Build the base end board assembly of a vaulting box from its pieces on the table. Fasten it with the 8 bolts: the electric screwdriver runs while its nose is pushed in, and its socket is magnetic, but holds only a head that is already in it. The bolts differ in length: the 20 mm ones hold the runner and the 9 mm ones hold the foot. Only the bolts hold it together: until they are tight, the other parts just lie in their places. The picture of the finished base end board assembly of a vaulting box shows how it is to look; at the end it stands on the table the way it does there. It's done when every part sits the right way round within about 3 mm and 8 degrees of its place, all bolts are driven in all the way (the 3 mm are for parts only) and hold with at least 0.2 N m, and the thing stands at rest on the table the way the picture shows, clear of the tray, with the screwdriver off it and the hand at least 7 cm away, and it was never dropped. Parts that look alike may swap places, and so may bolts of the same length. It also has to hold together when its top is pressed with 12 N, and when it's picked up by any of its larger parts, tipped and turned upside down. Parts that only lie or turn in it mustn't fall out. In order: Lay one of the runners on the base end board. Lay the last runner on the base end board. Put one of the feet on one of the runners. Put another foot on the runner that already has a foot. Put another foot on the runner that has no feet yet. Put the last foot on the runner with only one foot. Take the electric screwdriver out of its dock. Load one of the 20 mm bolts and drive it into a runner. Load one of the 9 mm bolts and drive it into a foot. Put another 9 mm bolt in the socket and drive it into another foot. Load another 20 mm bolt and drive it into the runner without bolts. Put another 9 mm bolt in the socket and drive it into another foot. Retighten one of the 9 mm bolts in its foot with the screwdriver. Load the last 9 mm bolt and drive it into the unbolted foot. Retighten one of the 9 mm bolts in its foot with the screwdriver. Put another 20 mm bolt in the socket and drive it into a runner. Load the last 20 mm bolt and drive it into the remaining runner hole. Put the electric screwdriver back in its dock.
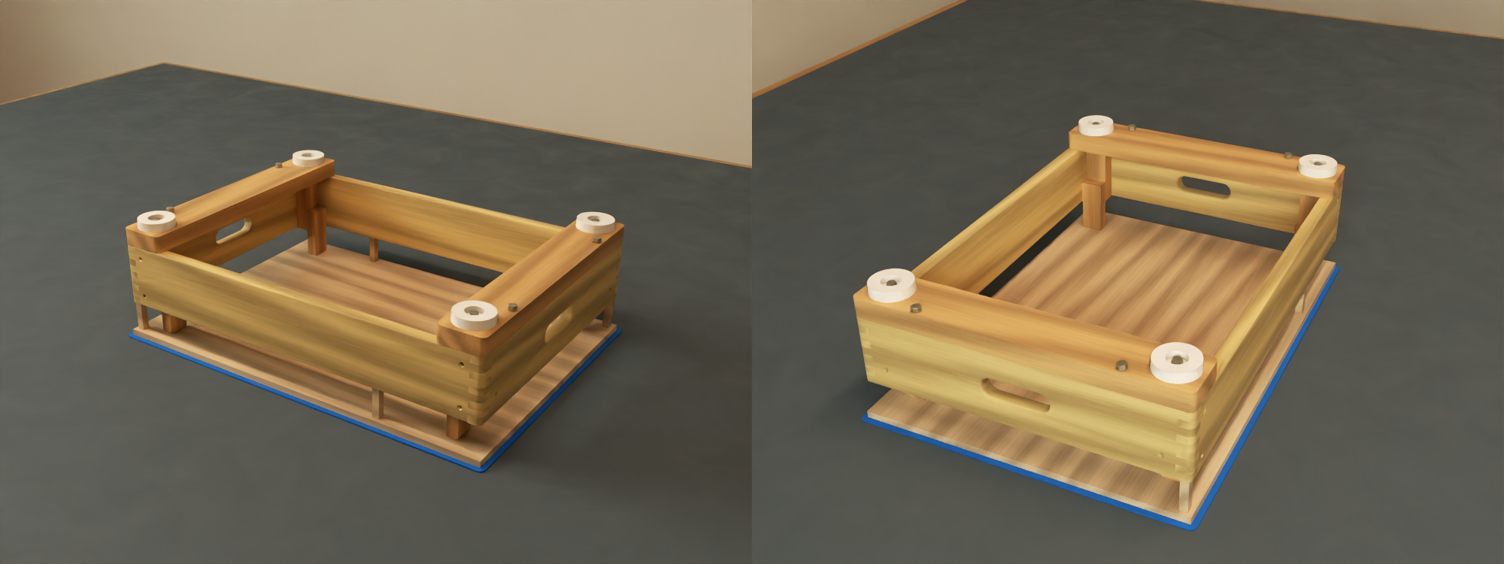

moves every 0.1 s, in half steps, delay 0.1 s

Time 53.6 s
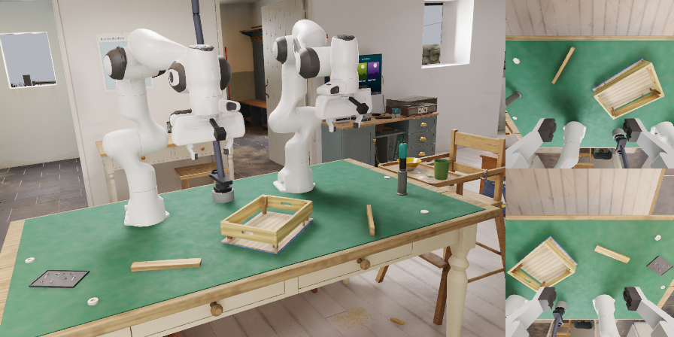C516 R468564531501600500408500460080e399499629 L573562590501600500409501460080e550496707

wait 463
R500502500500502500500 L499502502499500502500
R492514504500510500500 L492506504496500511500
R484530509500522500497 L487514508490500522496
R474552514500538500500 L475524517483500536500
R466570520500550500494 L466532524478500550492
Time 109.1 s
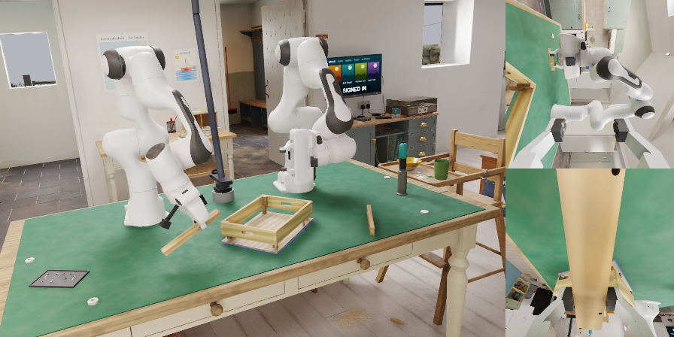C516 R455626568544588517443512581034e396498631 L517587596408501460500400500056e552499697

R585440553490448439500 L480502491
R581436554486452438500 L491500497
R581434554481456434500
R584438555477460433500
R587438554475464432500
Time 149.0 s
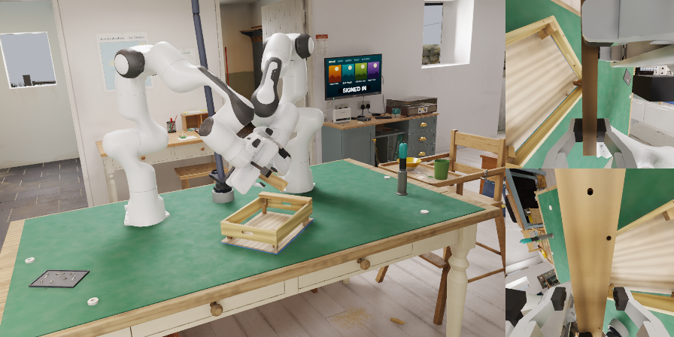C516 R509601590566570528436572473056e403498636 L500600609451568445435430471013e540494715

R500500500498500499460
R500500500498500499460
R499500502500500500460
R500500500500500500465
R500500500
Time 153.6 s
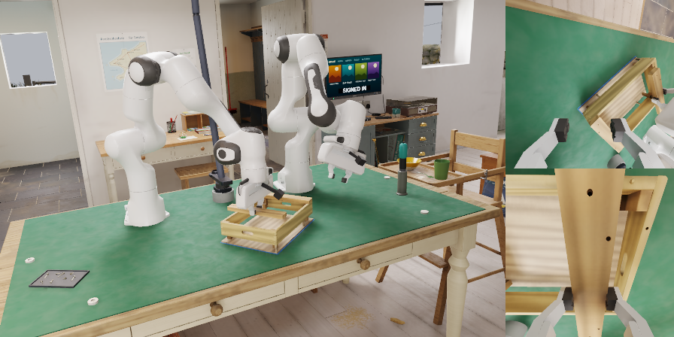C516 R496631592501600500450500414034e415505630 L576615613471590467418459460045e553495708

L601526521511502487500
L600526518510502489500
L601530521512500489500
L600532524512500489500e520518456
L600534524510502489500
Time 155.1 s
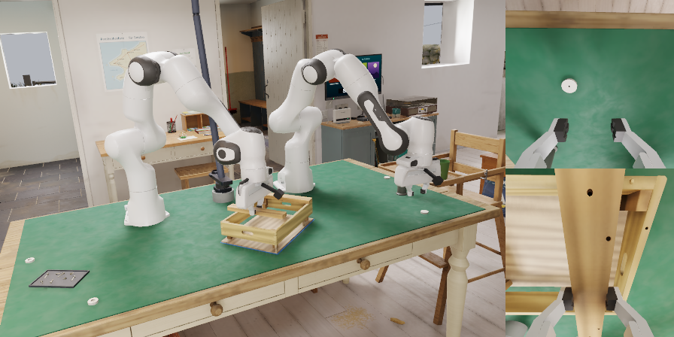C516 R496631592501600500450500414034e415505630 L654640629498600498409497459050e576519675

L524554504
L506544500501500498500
L499528497501500498495
L496512499
hold
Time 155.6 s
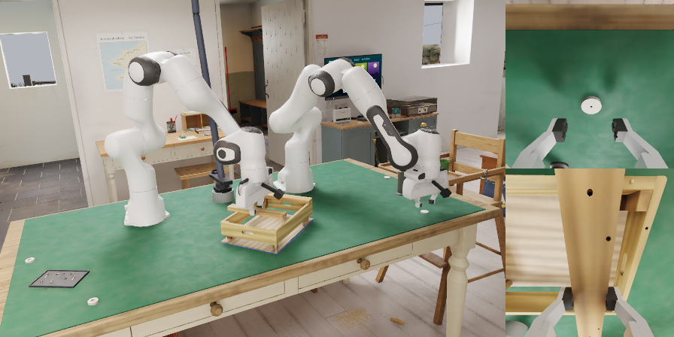C516 R496631592501600500450500414034e415505630 L659651631500600500409500460052e579526671

L498500499
hold
hold
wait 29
R498500495
R491502484
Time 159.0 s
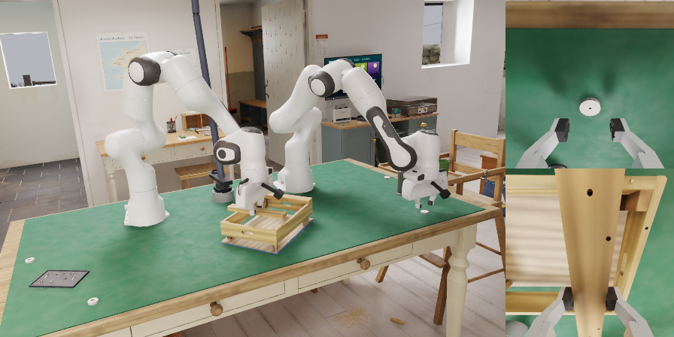C516 R496631592501600500450500414034e415505630 L659651630500600500409500460048e579526671

R482504472
R478506467
R477508464501502498500
R477510464
R483514471
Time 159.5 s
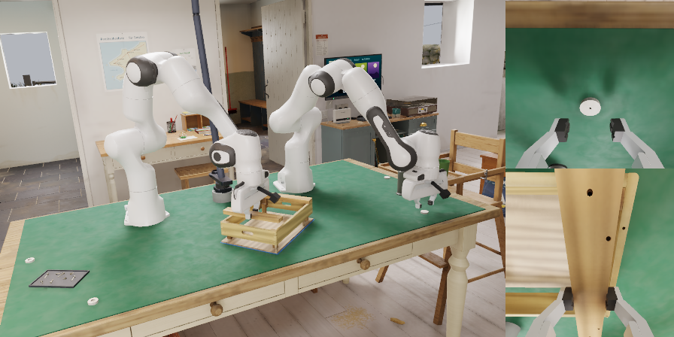C516 R491633584501600500449501414034e414505627 L659651631500600500409500459048e579526671

R493518485
R500514494
hold
R500500500
hold
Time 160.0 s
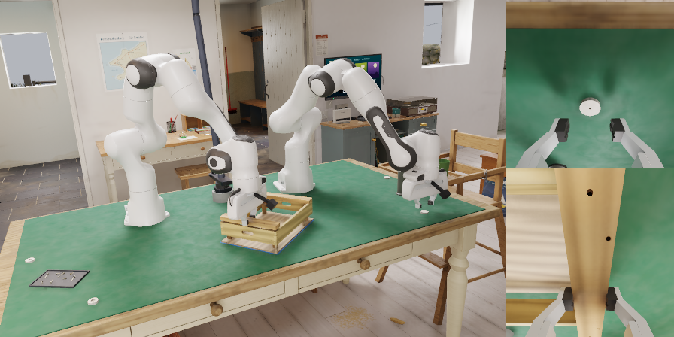C516 R489636581501600500449501414034e415507625 L659651630500600500409500460048e579526671

hold
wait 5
R502504501
R502508501
R500510500
R500508500
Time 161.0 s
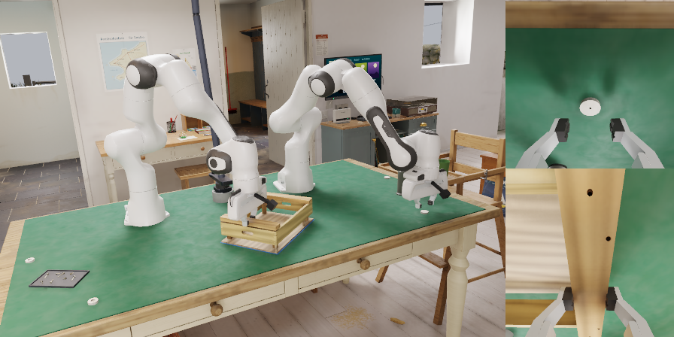C516 R489637581501600500449501414034e416507625 L659651631500600500409500460048e579526671

R500506500
R500504500
hold
R499504497
R498504499500500500500
R496504499
R497504503
R501504504
R502506505
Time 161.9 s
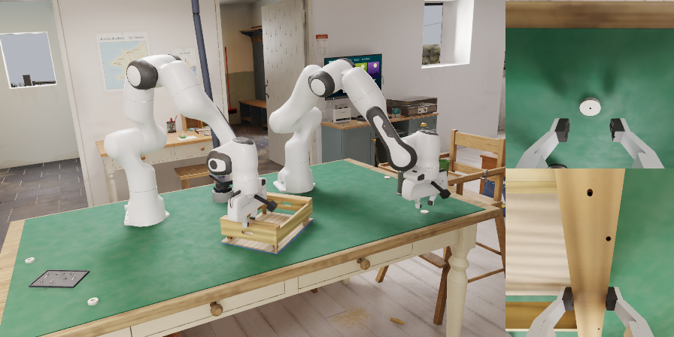C516 R489638581501600500449501414034e416508625 L659651631500600500409500460048e579526671

R504506501
R500504500
R499504497
R498504499
R500504500
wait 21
R500504500500500500520
hold
hold
hold
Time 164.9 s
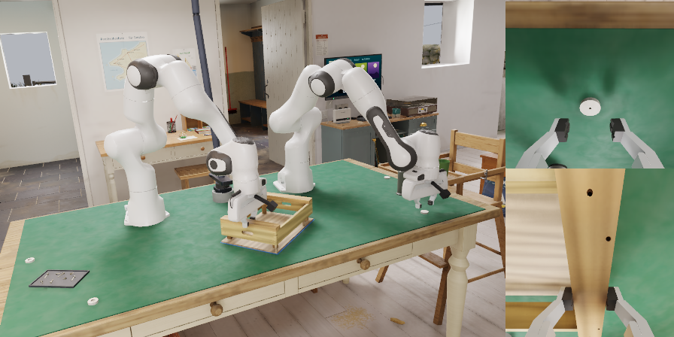C516 R489638581501600500449501414048e416508624 L659651631500600500409500460048e579526671

hold
R500494500
R500484500
R501476498
R501472498
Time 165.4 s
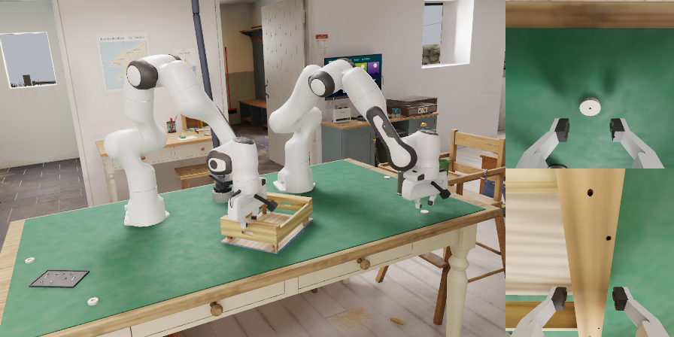C516 R489636581501600500449501414054e415507625 L659651631500600500409500460048e579526671

R500474500
R497478501
R498486499
hold
hold
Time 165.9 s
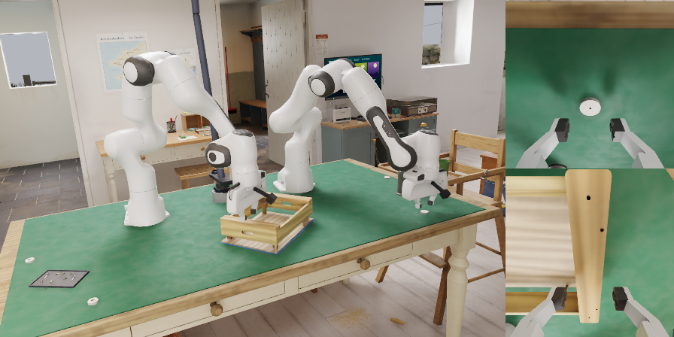C516 R489631581501600500449501414054e413505628 L659651631500600500409500459048e579526671

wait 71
R500498500
R499486502501504498500 L501510498
R497470501502508494500 L501522498
R491462501509522486500 L500528500
R482464502517540476503 L502524501
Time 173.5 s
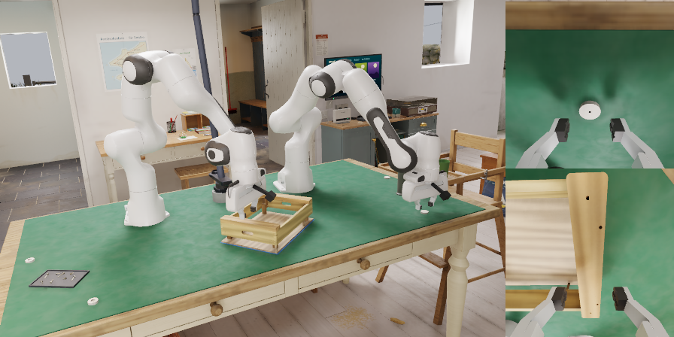C516 R489627581505600501445503416054e409502630 L659654630500600500409500460048e580528670

R480466502524552468500 L500516500
R479464499528558468496 L500510500
R479464499534558470500 L498506499
R478464501538556469494
R478464503542554470500
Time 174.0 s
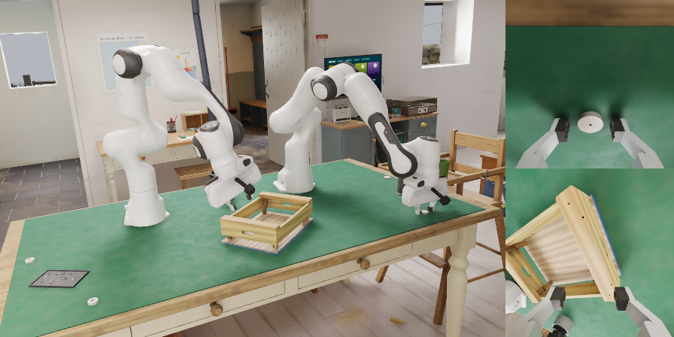C516 R484617581536592515419539456051e400497637 L659657630500600500409500460048e581529669

R477464505545552474500
R479462505551550476500 L500500500
R478462503555546477500
R477462500559542478500
R476464502562538480503
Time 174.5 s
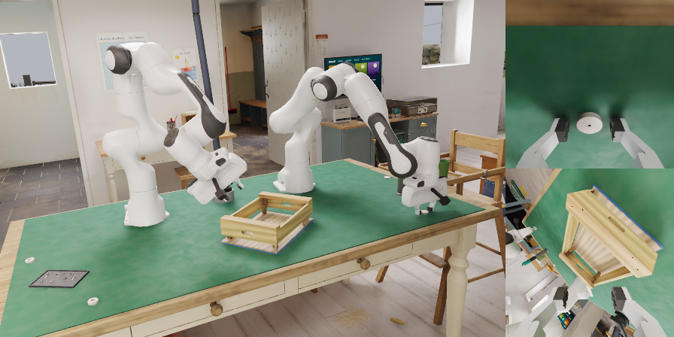C516 R478608582566570527425564518051e394495642 L659657630500600500409500460048e581529669

R478464503564534480500
R478460501567532479497
R476460502571526480500
R476460502572522483494
R476460502569516484500
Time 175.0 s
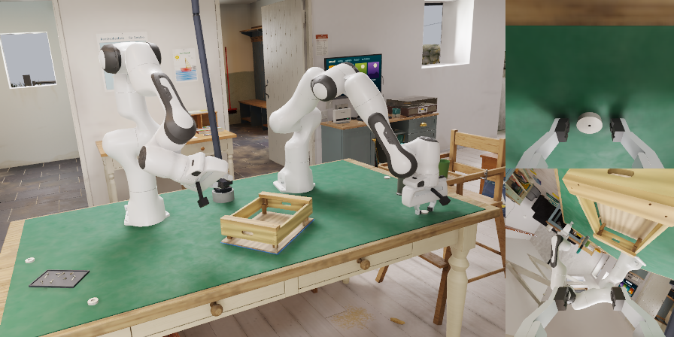C516 R472598583586537536449547573048e390495640 L659657630500600500409500460048e581529669

R476462502567512483500
R478468501560506485500
R481474500551502488500
R487482500537500490500
R491488501526500492500
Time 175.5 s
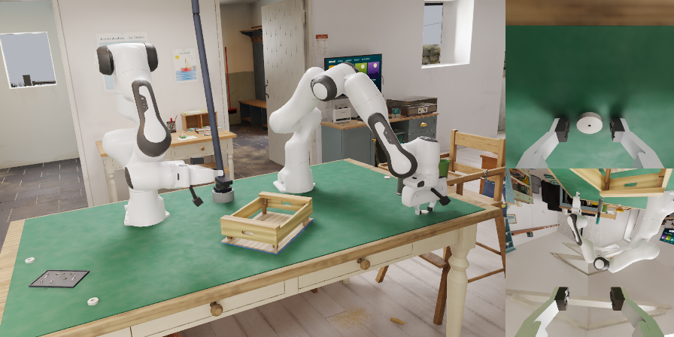C516 R466589582592507539461507592048e389496635 L659657630500600500409500460048e581529669

R495494502515498495500
R497498501507498498500
hold
R500500500
hold
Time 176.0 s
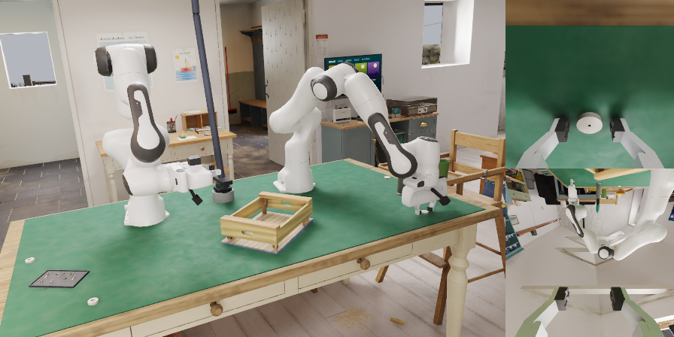C516 R466588583592500540460500592048e389496633 L659657630500600500409500460048e581529669

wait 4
L500500500500500500460
L500500500500500500460
L500500500500500500460
L500500500500500500466
hold
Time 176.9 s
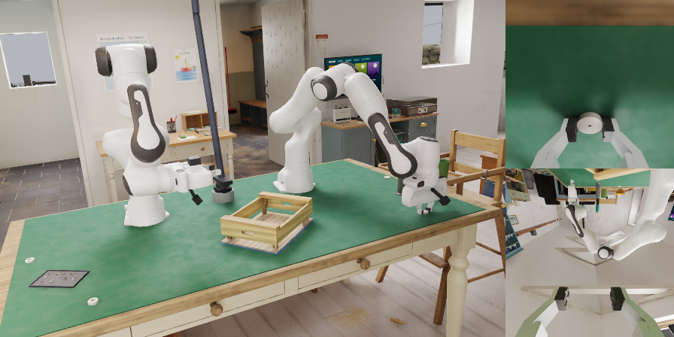C516 R466588583592500540460500592048e389496633 L659657630500600500409500460027e581529669

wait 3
L500498500
L501496498
L501490498
L499482497
L499476497
L499474497
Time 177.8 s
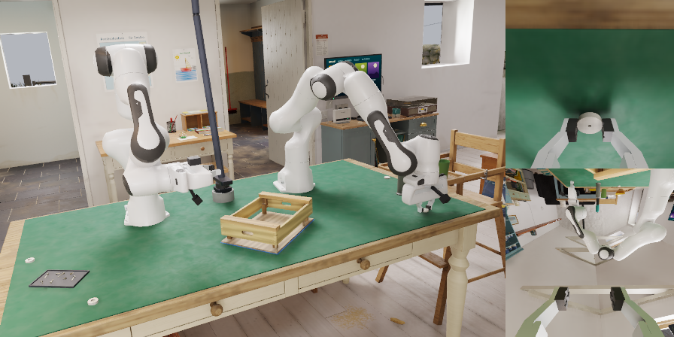C516 R466588583592500540460500592048e389496633 L659654630501600500409500459027e580527670

L500478500
L501488503
hold
L500500500
hold
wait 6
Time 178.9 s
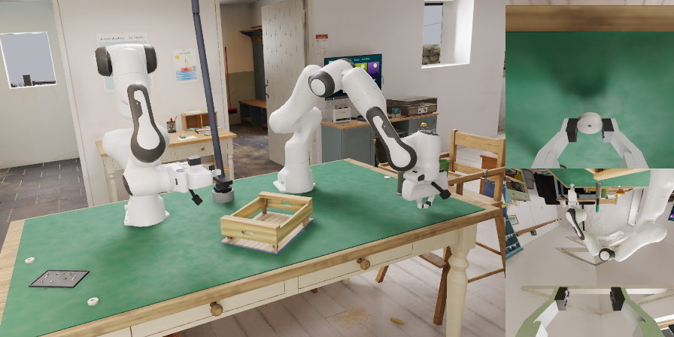C516 R466588583592500540460500592048e389496633 L659651630500600500409500460027e579526671

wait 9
R504500501500500500503 L500496500
R516500508 L497480501
R535500516 L489462500499500502500
R560502528500500500495 L467450492495500509500
R579504534500500500493 L441452488494500517500
R586504539 L417456483492500523500
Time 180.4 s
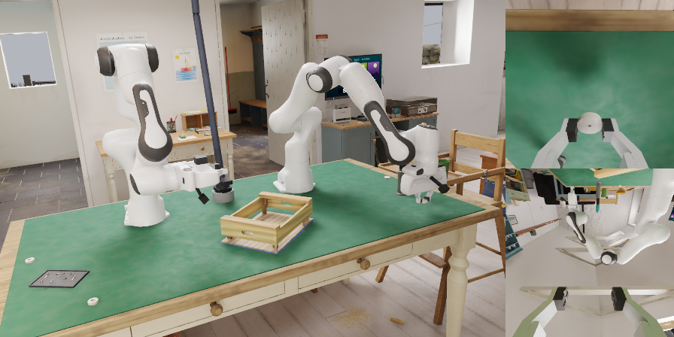C516 R475588587592500540460500592044e392497634 L654643629497600497409496459027e576518676

R585502536 L399460479491502526500
R575500533 L393462479488502528500e470460536
R562498528 L394466482487500530500
R543498522 L396468482487500530500
R529498514 L398468481489500530500
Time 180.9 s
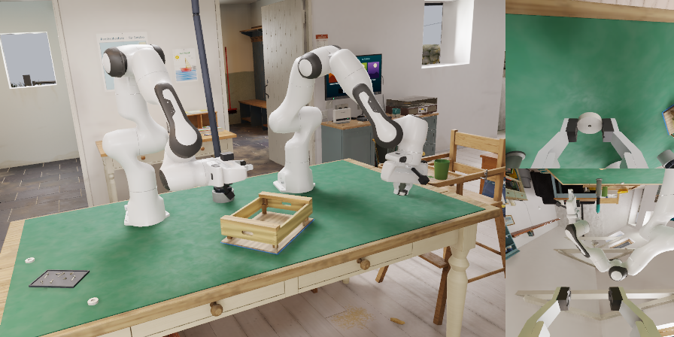C516 R494588595591500540460500591044e397497634 L628633624474596488412471461027e569508686

R514500507 L397468479489502530500
L397466481488502528500
L397464479488500528500
L400464477487500530500
L400466477487500530500
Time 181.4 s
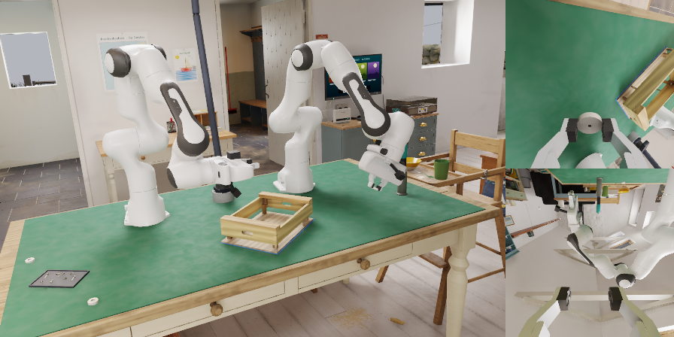C516 R497588597592500540460500592044e397497634 L601624619452585478423447466027e564502695

L400466476487500530500
L402466476488500528500
L402466478488500528500
L399462479488500528500
L397460479487502530500
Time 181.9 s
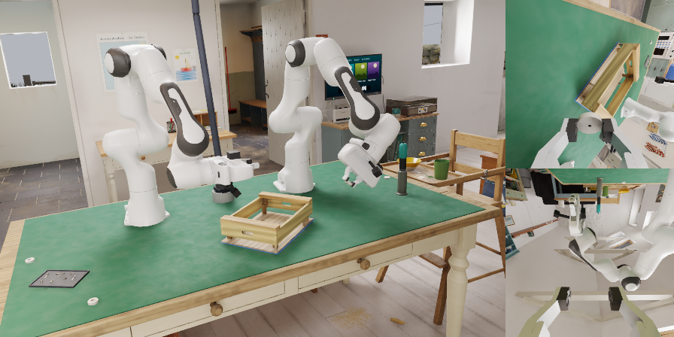C516 R497588597592500540460500592044e397497634 L576615613433567470439426472027e559499700

L398460481487502530500
L397462485488500528500
L391462483488500528500
L388462480487500530500
L395462480487500530500
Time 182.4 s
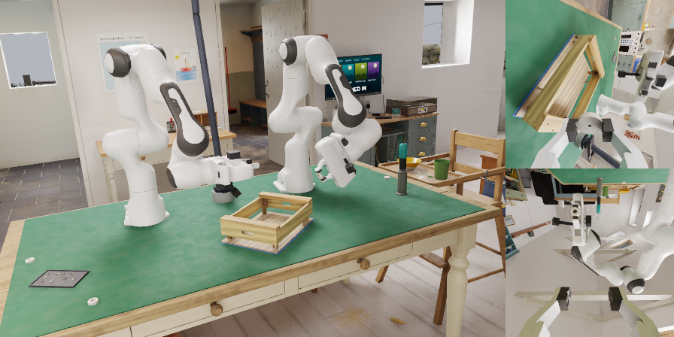C516 R497588597592500540460500592044e397497634 L548605608418545464459411482027e554497703

L399460479486500527500
L399458479486500527500
L397458479488500528500
L402462478488498528500
L409466481489498526500
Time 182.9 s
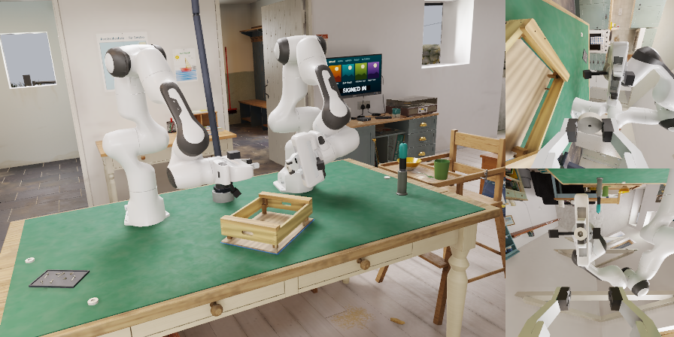C516 R497588597592500540460500592044e397497634 L521594603410519461482402492027e550497702

L423472484490500522500
L439476487492500516500
L457484491495500513500
L472488494497500509500
L487494495
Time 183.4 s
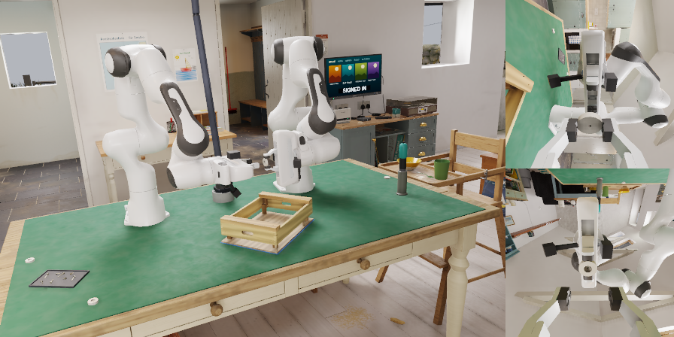C516 R497588597592500540460500592044e397497634 L504588600408502460499400499027e548498699

hold
hold
hold
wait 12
R504500501
R513498505
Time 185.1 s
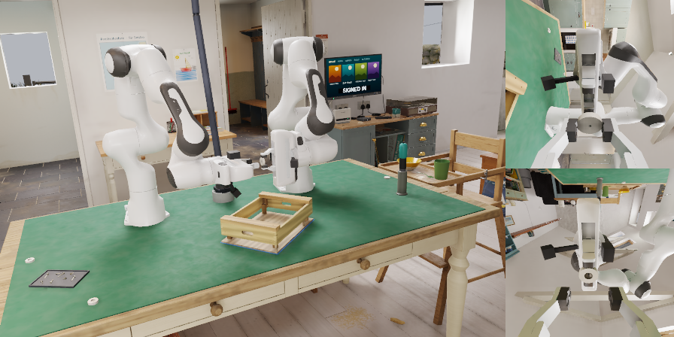C516 R497588597592500540460500592044e397497634 L503588599408501460500400500027e548498699

R520498509
R524500511
R522502510
R519500507
R513498505
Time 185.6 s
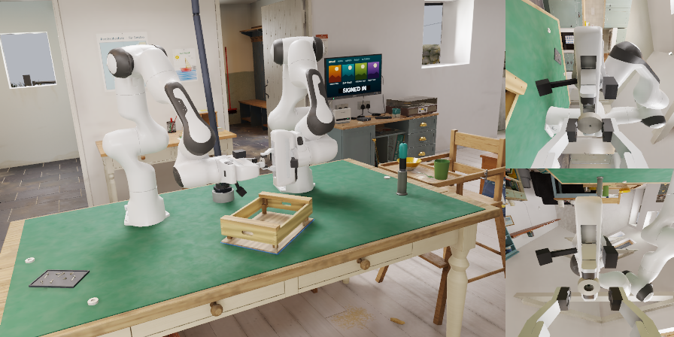C516 R503588599592500540460500592044e399498634 L503588599408501460500400500027e548498699

R509500503
R506500502
hold
hold
R500500500500500500460
R500500500500500500460
